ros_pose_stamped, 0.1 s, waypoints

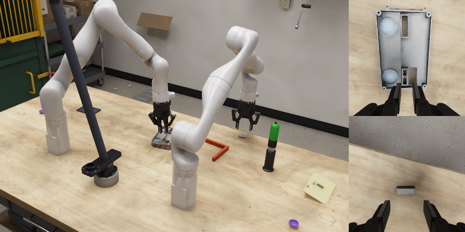R 636 -333 70, 0 1 -100, 25 -97 -1, 54. L 364 -37 89, 2 -8 -100, 22 -97 9, 19. Camera -912 -861 917, 77 46 -45, 52 -85 2
right_pose: {position: {x: 0.6365, y: -0.3329, z: 0.0703}, orientation: {x: -0.992, y: -0.124, z: -0.003, w: 0.003}}
right_gripper: {position: 0.0543}
left_pose: {position: {x: 0.3637, y: -0.0371, z: 0.0894}, orientation: {x: 0.993, y: 0.111, z: 0.004, w: 0.043}}
left_gripper: {position: 0.0189}

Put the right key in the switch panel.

right_pose: {position: {x: 0.6365, y: -0.3329, z: 0.0683}, orientation: {x: -0.992, y: -0.124, z: -0.004, w: 0.003}}
left_pose: {position: {x: 0.3643, y: -0.0375, z: 0.0902}, orientation: {x: 0.993, y: 0.112, z: 0.003, w: 0.048}}
